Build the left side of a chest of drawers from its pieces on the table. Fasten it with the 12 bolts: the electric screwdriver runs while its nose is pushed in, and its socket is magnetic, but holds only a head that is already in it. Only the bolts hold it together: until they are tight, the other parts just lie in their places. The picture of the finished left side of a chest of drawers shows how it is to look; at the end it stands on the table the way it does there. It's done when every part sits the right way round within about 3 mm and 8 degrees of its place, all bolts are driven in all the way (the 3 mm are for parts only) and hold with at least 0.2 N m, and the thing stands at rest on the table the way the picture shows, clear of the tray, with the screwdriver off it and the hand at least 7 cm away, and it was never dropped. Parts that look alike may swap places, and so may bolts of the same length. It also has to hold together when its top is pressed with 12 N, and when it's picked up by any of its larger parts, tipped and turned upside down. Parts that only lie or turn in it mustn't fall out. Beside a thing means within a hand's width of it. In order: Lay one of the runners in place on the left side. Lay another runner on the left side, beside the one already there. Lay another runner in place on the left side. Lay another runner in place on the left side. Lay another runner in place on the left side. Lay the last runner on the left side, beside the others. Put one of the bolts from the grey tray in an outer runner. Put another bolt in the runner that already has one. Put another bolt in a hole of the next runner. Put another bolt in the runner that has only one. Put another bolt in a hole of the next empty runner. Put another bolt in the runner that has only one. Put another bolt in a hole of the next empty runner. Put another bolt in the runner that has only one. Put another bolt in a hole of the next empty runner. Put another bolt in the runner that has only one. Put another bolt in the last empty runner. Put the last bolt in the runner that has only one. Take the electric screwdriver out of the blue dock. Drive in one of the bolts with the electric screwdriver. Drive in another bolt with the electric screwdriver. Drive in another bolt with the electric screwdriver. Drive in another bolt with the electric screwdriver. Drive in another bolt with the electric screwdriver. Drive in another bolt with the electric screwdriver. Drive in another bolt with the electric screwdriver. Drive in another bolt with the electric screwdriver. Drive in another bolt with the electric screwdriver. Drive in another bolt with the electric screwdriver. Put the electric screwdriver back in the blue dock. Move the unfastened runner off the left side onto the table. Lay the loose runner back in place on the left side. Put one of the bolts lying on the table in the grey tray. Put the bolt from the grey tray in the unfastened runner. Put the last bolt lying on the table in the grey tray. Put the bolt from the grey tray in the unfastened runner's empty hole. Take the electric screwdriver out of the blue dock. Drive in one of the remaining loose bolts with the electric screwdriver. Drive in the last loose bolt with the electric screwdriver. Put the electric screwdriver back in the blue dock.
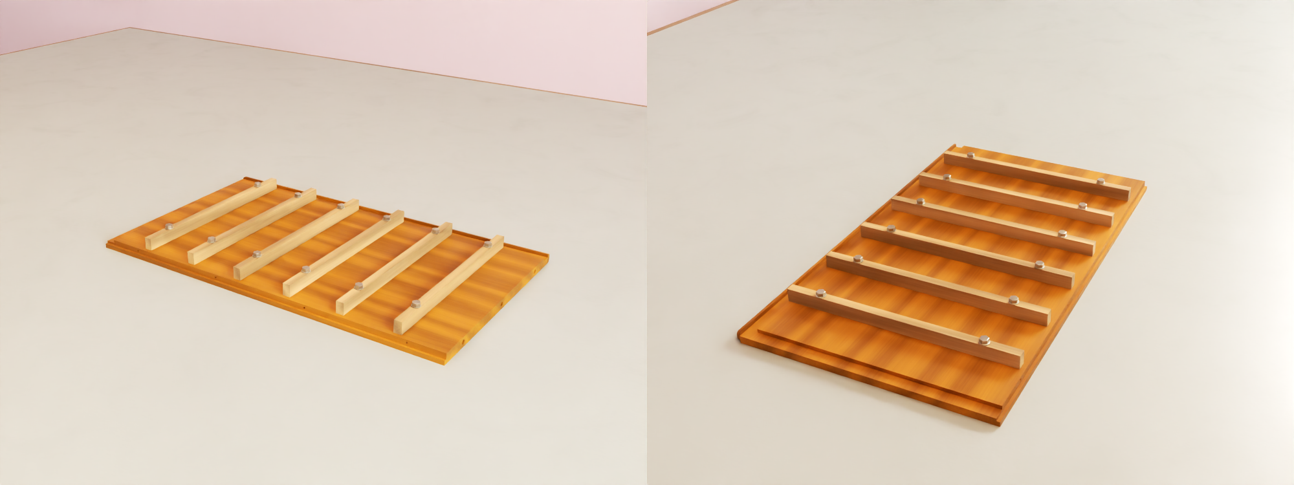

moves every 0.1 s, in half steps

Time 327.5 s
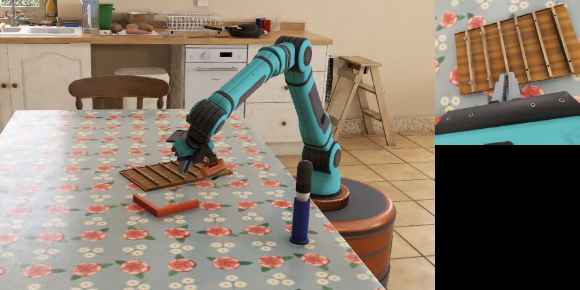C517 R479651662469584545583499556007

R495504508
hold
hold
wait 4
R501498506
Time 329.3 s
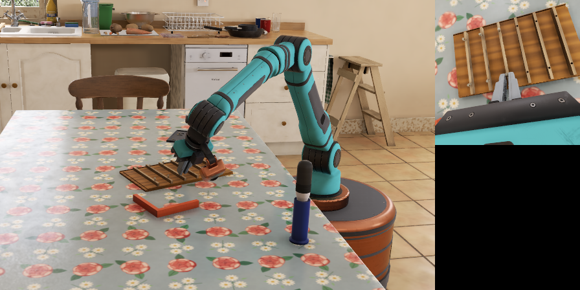C517 R479652663469584545583499556007

R499506502
hold
hold
R501498503
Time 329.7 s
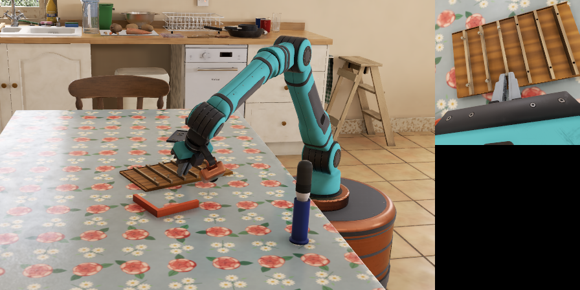C517 R478653663469584546583499556007

hold
hold
hold
hold
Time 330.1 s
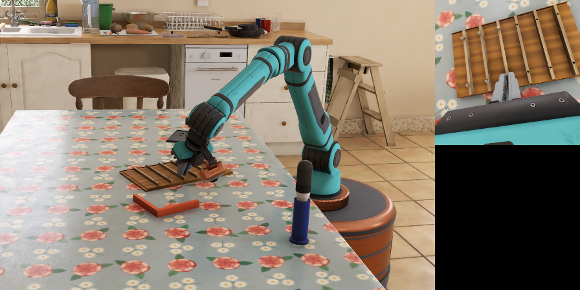C517 R478653663469584545583499556007

R499498502
hold
R499498502500500500514
R499498502500500500506
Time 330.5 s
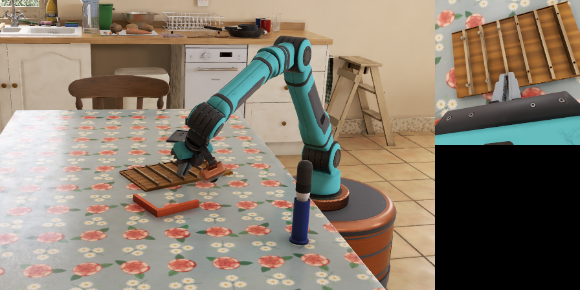C517 R478653663469584546583499556007

R501496503
R501496503500500500497
hold
hold
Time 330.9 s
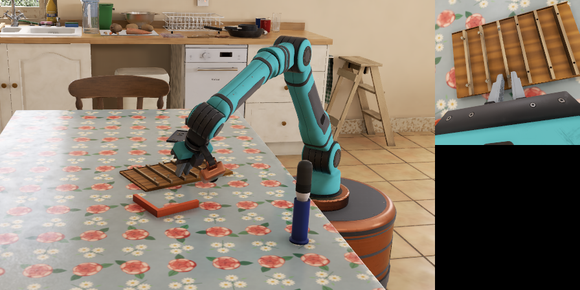C517 R478653663469584546583499556016

R501498503498500499497
hold
hold
hold
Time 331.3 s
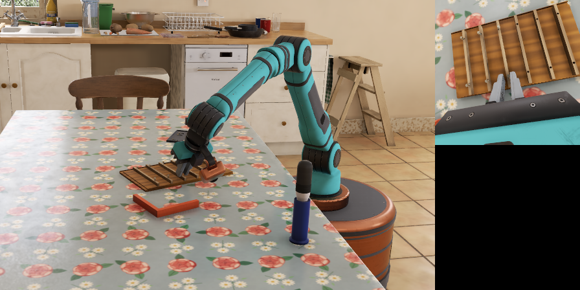C517 R478653663470584545583499556013

hold
hold
R499496502500500500503
hold
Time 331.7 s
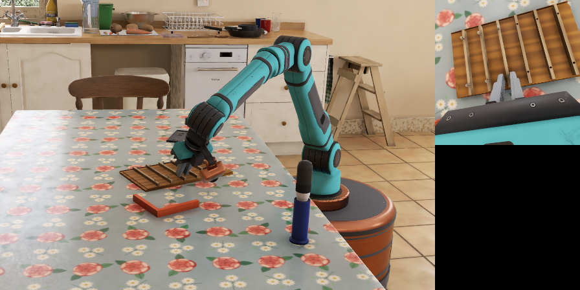C517 R478653663470584545583499556013

R499496502500500500497
hold
hold
hold
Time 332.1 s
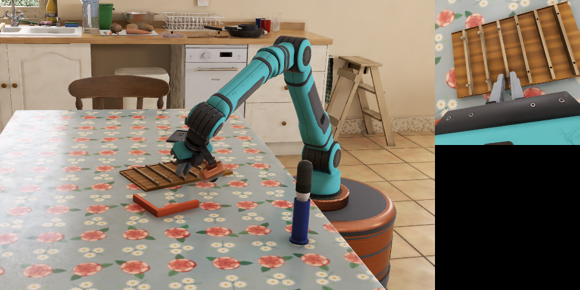C517 R478653663470584545583499556013

hold
hold
R502498501500500500503
hold
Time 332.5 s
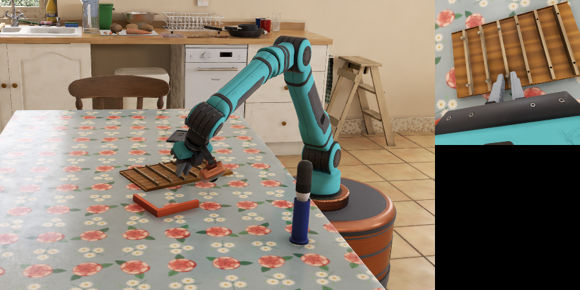C517 R478653663470584545583499556016

R501498503500500500497
hold
hold
R501496503
